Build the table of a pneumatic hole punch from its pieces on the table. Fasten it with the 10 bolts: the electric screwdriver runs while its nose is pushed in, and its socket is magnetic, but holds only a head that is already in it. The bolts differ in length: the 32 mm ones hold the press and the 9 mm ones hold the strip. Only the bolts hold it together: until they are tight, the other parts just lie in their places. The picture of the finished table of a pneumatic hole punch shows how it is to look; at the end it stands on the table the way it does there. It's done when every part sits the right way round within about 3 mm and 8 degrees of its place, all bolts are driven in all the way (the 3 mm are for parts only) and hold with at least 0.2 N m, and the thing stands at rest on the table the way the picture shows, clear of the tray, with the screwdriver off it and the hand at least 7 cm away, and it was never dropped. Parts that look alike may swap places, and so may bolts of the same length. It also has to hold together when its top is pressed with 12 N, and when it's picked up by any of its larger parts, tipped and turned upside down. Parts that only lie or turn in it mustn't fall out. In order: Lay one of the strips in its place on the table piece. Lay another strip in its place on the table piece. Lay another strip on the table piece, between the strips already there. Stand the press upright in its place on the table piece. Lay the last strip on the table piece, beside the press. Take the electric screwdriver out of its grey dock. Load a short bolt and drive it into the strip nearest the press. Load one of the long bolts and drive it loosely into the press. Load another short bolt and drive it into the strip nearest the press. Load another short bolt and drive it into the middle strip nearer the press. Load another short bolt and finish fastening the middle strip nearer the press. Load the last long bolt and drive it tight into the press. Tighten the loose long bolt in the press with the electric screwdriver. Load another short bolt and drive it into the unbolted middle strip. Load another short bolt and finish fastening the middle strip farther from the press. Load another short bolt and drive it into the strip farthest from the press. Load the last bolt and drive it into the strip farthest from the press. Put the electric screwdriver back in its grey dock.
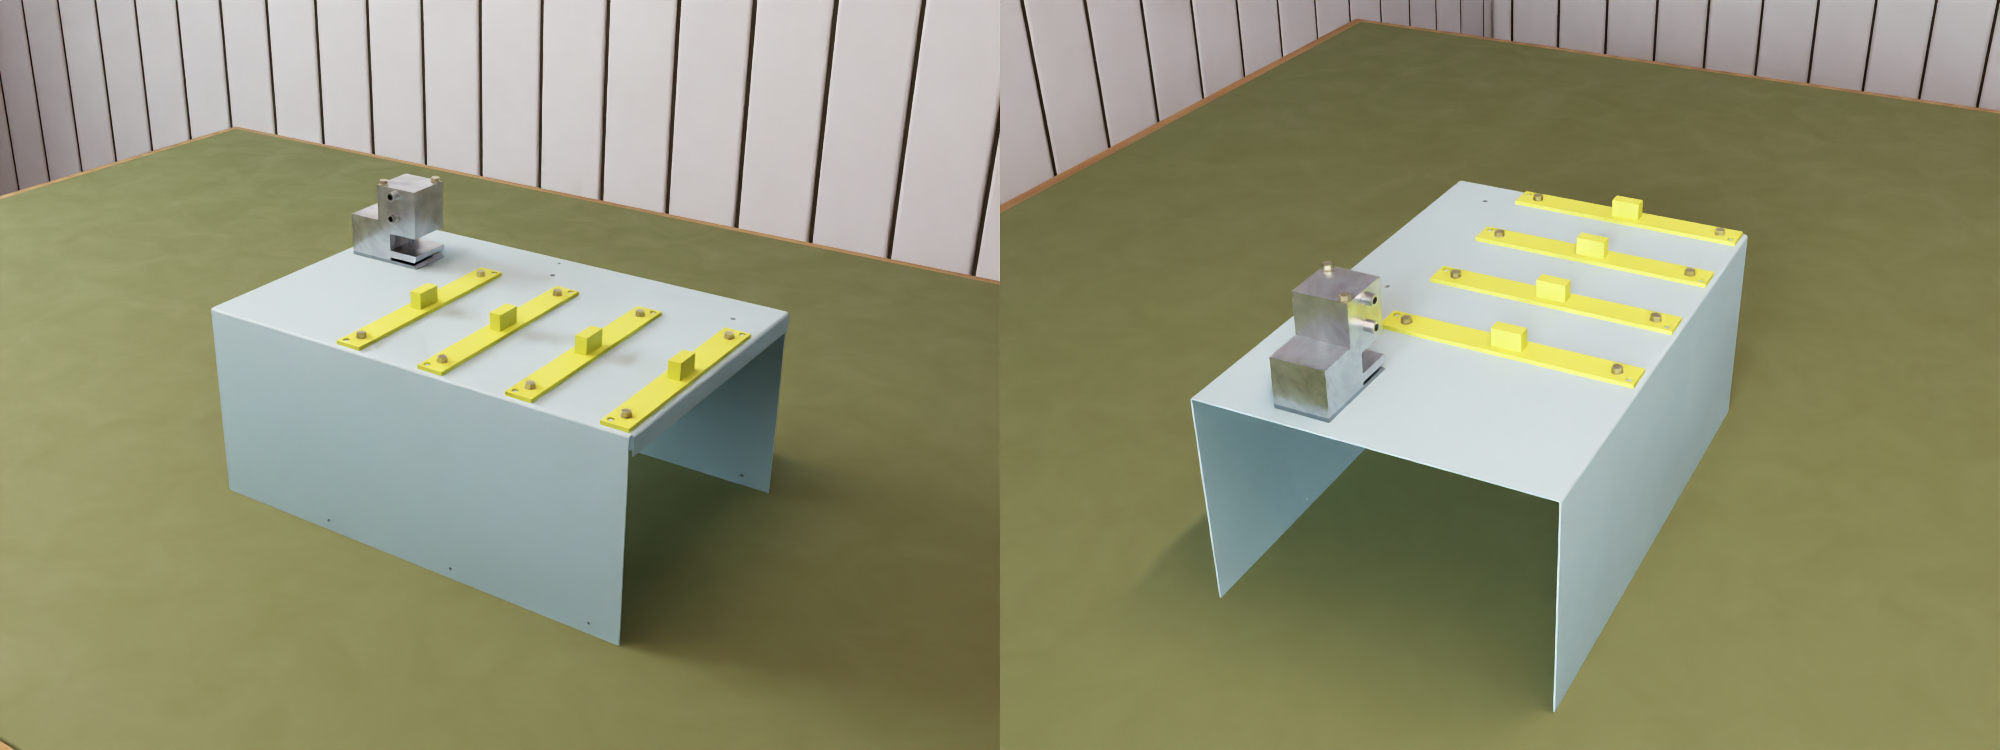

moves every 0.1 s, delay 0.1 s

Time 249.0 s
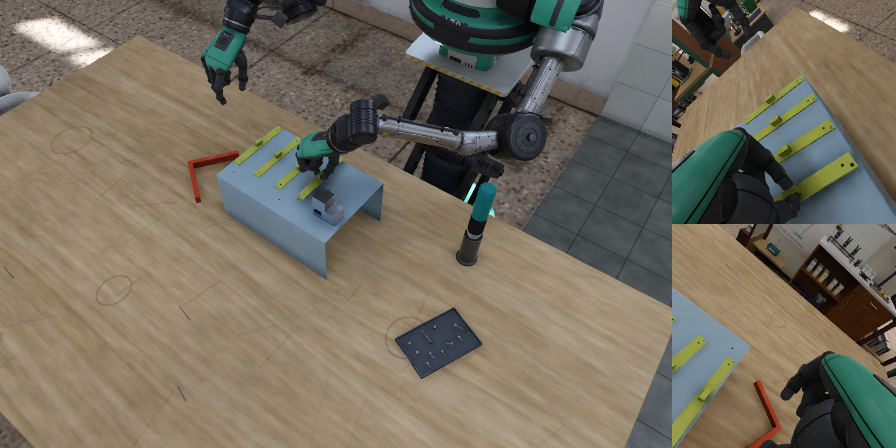C551 R440692498500600501440501420029t515517624i515577625m506544574r490540566l479540559e473688588 L491712456498600496584499446000t516463624i516443625m507456567r490459560l479460555e589687456

hold
Lt501496499
hold
hold
hold
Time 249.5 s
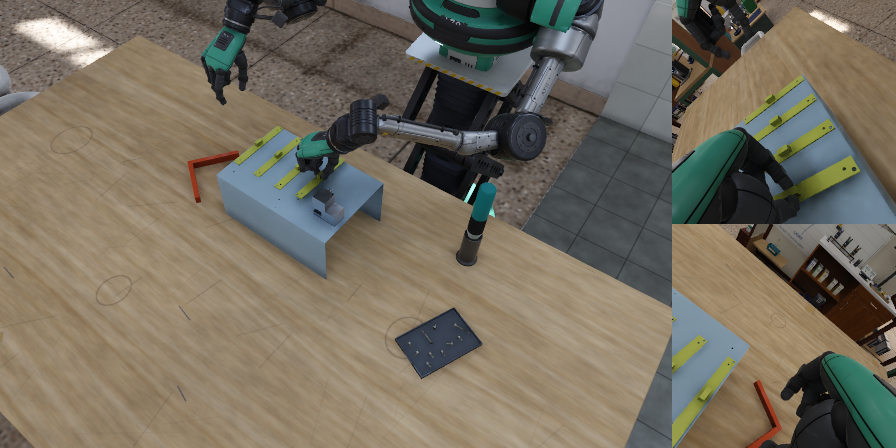C551 R440692498500600501440501420029t515517624i515577625m506544574r490540566l479540559e473688588 L491712456498600496584499446000t515463624i516443625m507456567r490459560l479460555e589687456

hold
L501500500499501501500
L501501500498502502500
L501502500498503503500
L501502500498503503500
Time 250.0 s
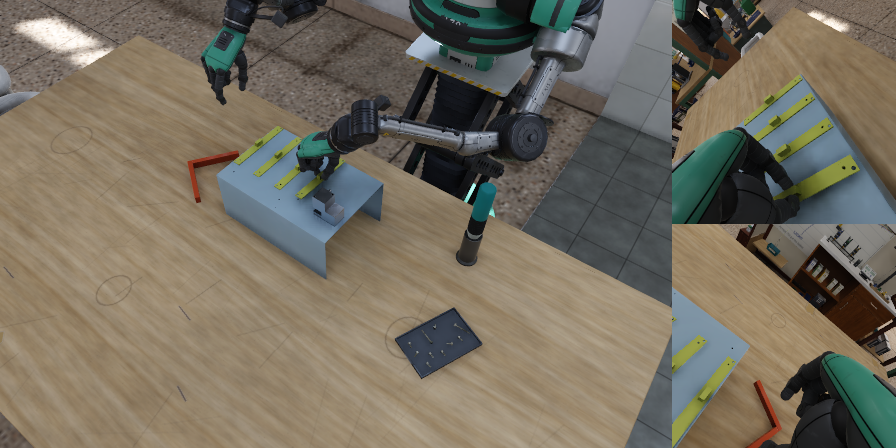C551 R440692498500600501440501420029t515517624i515577625m506544574r490540566l479540559e473688588 L491712456496600494583500445000t515463624i516443625m507456567r490459560l479460555e589687456

L501502501
L500502501
L500502501
hold
L499501500
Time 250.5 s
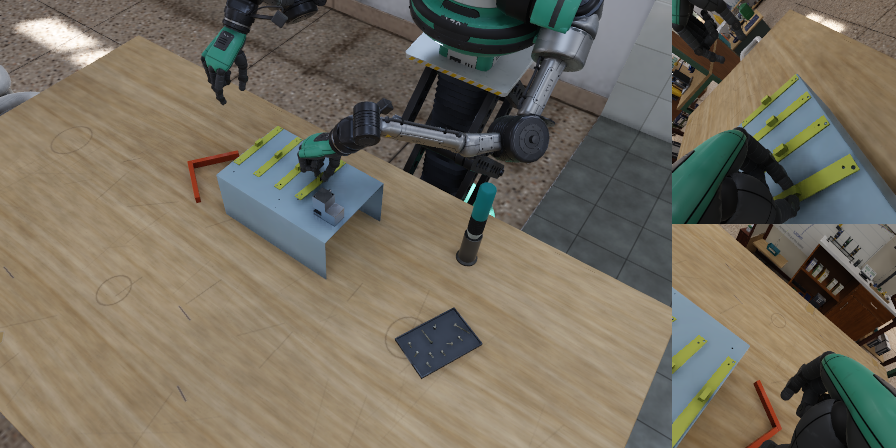C551 R440692498500600501440501420029t515517624i515577625m506544574r490540566l479540559e473688588 L491714456494600493582501443000t515463624i516443625m507456567r490459560l479460555e590688456

L498500499
L499500501i500503500
L501500502
L501500500
L500500498t501495499i501505499
